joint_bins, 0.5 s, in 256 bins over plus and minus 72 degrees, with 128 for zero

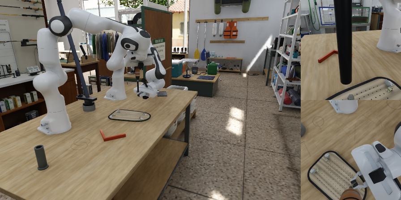R joints 17 4 19 111 34 76 66, 445 42 363, -43 39 -82, 67 74 0, 33. L joints -6 24 21 136 82 76 23, 444 61 159, -26 -96 -14, -97 26 0, 2. Camera 1133 -1221 605, -40 86 -32, 91 42 -2

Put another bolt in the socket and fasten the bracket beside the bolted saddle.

128 129 128 128 128 127 128 73 128 128 128 128 128 128 128 17
